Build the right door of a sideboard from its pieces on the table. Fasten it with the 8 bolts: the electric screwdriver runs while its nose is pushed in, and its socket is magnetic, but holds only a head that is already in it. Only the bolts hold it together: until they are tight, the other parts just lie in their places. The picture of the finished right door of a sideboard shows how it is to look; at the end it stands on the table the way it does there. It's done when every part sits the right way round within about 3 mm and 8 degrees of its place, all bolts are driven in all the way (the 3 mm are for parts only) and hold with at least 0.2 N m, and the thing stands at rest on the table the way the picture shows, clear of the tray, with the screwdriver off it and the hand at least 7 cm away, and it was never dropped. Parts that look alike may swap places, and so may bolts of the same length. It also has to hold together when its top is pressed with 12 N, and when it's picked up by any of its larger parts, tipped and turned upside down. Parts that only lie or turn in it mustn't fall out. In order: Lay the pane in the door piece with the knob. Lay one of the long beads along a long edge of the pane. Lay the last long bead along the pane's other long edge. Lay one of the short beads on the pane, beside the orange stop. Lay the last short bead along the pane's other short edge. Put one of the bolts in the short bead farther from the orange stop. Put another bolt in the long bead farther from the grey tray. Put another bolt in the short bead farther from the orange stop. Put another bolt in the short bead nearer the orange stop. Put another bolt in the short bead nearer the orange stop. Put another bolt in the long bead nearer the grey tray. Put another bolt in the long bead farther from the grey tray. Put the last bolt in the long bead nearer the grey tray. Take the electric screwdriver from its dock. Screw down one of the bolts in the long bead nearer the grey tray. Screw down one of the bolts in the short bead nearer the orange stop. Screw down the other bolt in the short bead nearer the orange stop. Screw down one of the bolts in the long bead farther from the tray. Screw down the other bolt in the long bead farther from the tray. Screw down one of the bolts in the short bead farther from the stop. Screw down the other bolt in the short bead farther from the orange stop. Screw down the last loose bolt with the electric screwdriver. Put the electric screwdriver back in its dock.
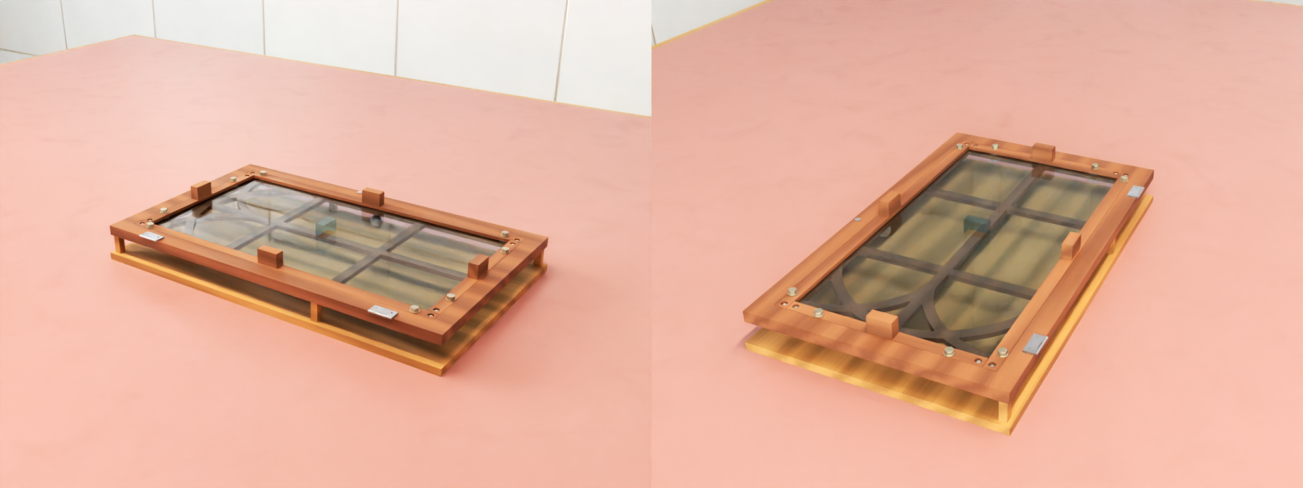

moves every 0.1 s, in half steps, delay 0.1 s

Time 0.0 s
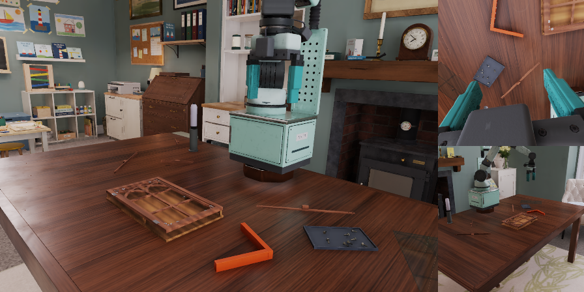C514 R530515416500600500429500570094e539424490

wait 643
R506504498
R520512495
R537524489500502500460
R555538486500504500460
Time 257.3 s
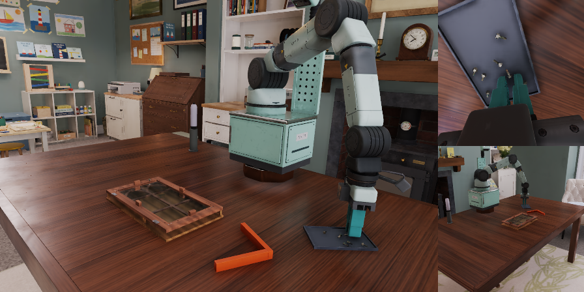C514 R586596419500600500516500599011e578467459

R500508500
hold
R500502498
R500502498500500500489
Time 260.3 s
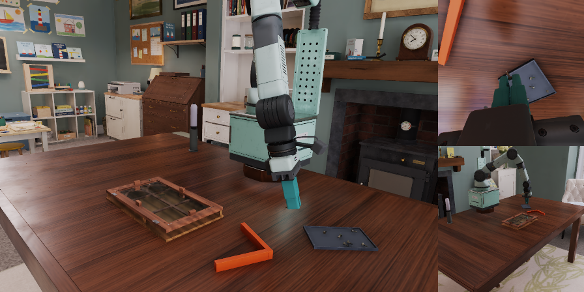C514 R546579419527596489544498590006e528451464

R394498506488526477500
R392498510488526477500
R391496512486526479500
R391494516484526479500
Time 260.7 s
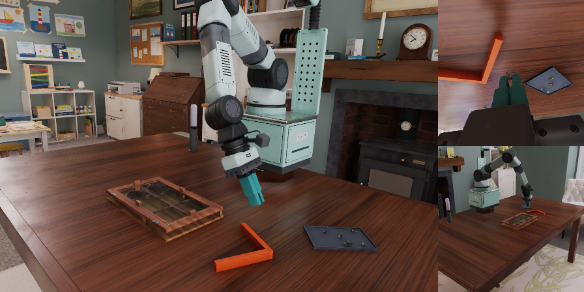C514 R523578420539589475560496580006e498456475

R395494520484524479500e387544598
R391494522484526479500
R392494526484526479500
R394494532483526481500
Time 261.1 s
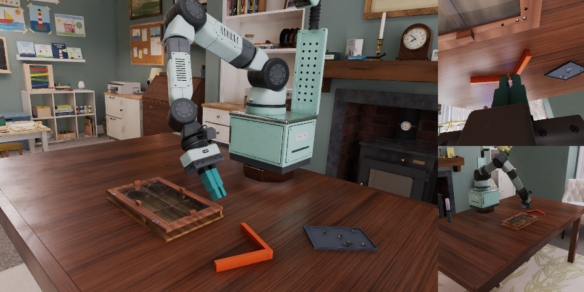C514 R504577424545580460572495570006e475464495

R396494536481526481500
R398496537481524483500
R397496544481524483500
R403494545479524483500
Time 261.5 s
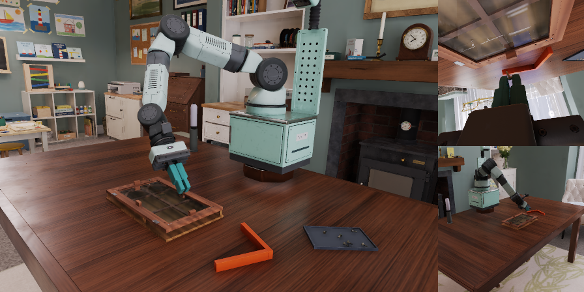C514 R479575432545566440583493555006e461474518

R397496550479526485500e474562610
R399496551477526486500
R403496551477526488500
R400498553477524488500
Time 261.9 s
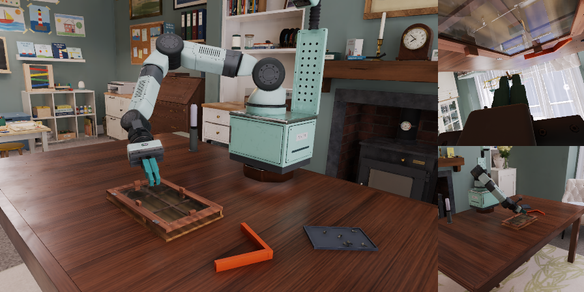C514 R458574443538550422591491539006e456486540

R403500551479520489500
R406508553483518493500
R411514550488514495500
R427524541
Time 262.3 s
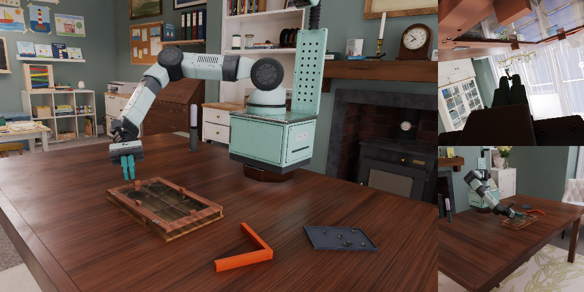C514 R437575454529536412596489527006e456497553

R452536526
R473540514500502500500
R490538505
R498524500
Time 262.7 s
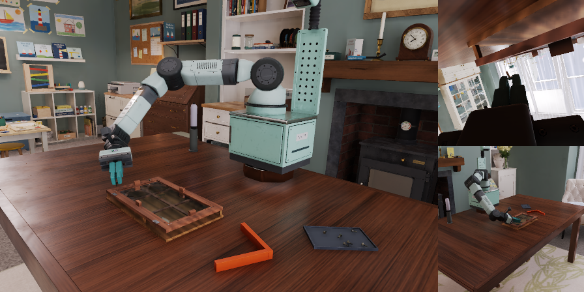C514 R428582459528534410596489525006e455506553

R500512500
hold
hold
hold
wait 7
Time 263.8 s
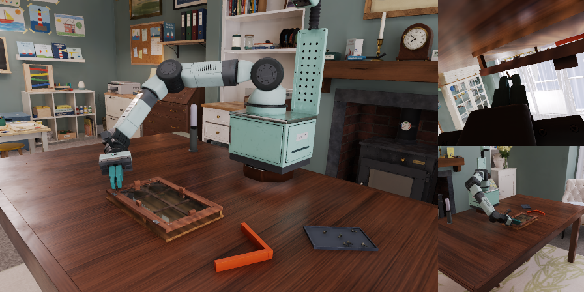C514 R428584459527534410596489525006e455508552

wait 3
R500502498
R500504498
R500506500
hold
R500504500
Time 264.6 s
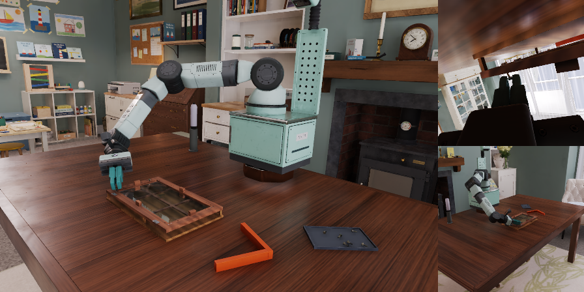C514 R428585459527534410596489525006e455509552

hold
R500504500
hold
hold
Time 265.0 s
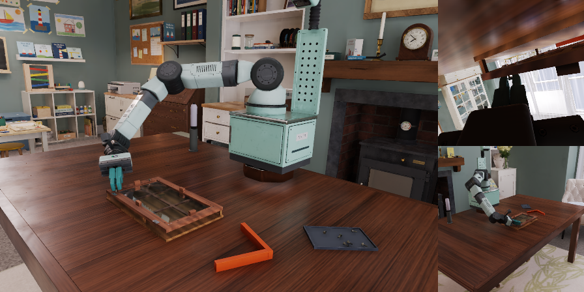C514 R428586459527534410596489525006e455510552

R500500500
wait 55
R500502500498500500514
R500502500498500500505
R500500500500500500500
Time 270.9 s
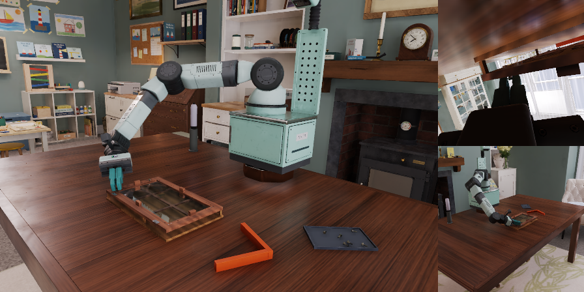C514 R428586459527534410596489525006e455510552

hold
R500500500
hold
R500492500
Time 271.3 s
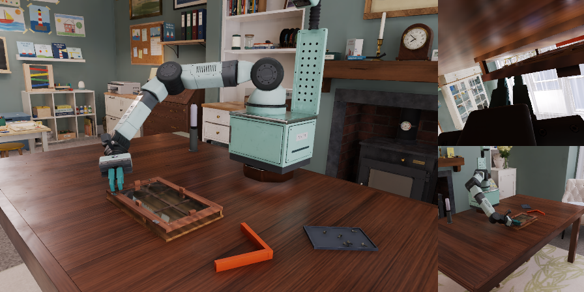C514 R428586459527534410596489525011e455510552

R504474500
R522464494502496502500
R549464488504492502500
R575474481508486503500
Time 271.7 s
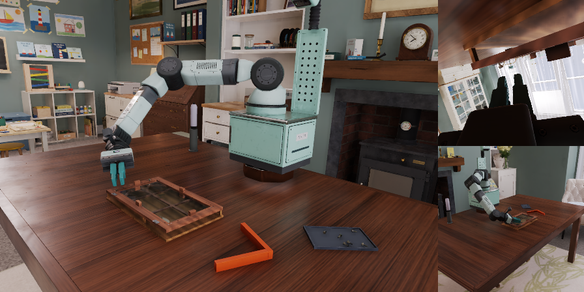C514 R431581458529535411596489527011e455506553

R588488476512478505500e499452480
R592498473517470509500
R582502476517468511500
R581502478517466511500
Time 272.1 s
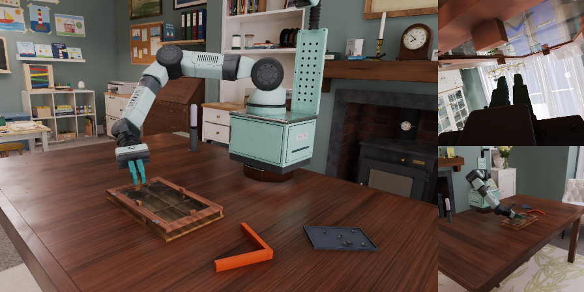C514 R449579453541545421590491542011e455495550

R579502480517466511500
R577500482517466513500
R579500480515466513500
R577502480515468515507
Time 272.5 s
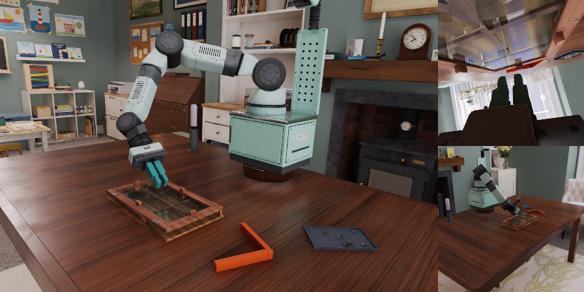C514 R466579449554557438579492561011e456485536

R577504478513468515500e517462429
R575502479513468515500
R577502480511466517500
R577502480509466517500
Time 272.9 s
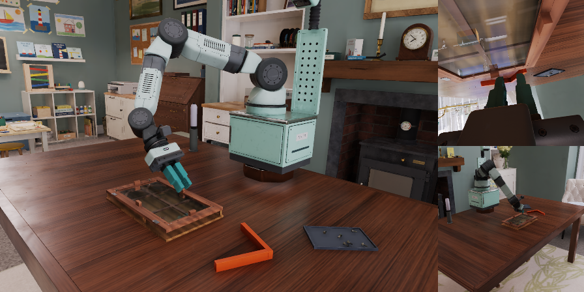C514 R482580444559569458563493577018e460476520

R577502480509466517500
R577502480509468517500
R577502478507468520500
R575502481505468520500
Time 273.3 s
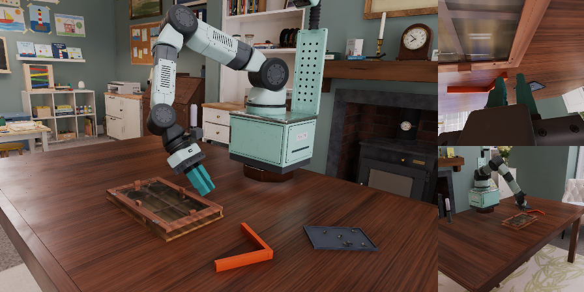C514 R498580440557579477543495590018e468469503

R575500481505466520500e557472428
R577500478505466520500
R577502478503468520500
R579502478501466520500
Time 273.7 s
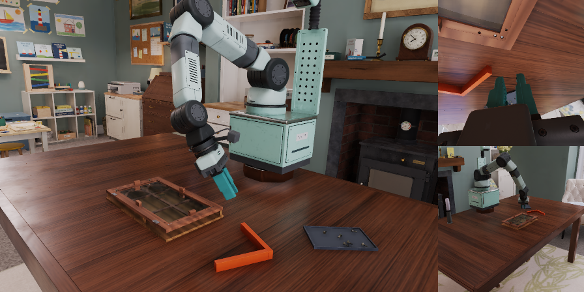C514 R514581436549587493521496598018e480463488

R577504480499466520500
R579504480499466520500
R575502481497468520500
R575500481497468518500
